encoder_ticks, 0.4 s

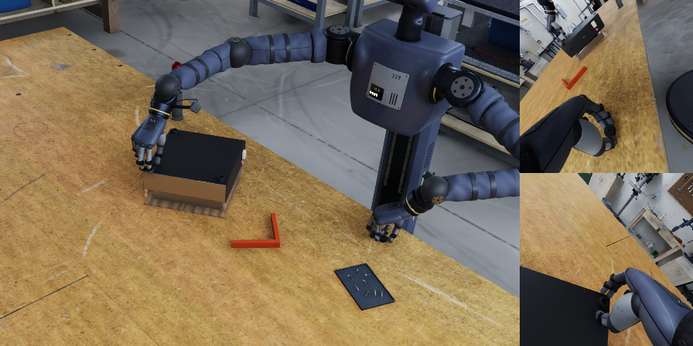R joints 84 41 -84 52 89 -52 -7, 734 -351 131, 0 -1 -100, 96 27 0, 31, tips 15 24 124, 24 70 125, 6 70 125, -10 40 66, -21 39 59. L joints 37 74 -60 123 80 -44 -23, 390 222 16, -1 0 -100, -44 90 0, 19, tips 15 -27 125, 24 -61 126, 7 -62 126, -10 -40 66, -21 -39 60. Torso joints 617. Base. Camera 1741 875 1152, -64 -53 -55, -67 74 6
3008,2519,1088,2637,3065,1456,1973,31,15,24,124,24,70,125,6,70,125,-10,40,66,-21,39,59,2466,2885,1363,3453,2963,1543,1789,19,15,-27,125,24,-61,126,7,-62,126,-10,-40,66,-21,-39,60,617,0,0,2048

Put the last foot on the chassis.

3007,2519,1088,2636,3065,1457,1973,32,15,24,124,24,70,126,6,70,125,-10,40,66,-21,39,59,2484,2897,1379,3473,2983,1523,1800,2,16,-37,122,23,-55,124,6,-57,123,-10,-40,63,-21,-39,56,616,0,0,2048
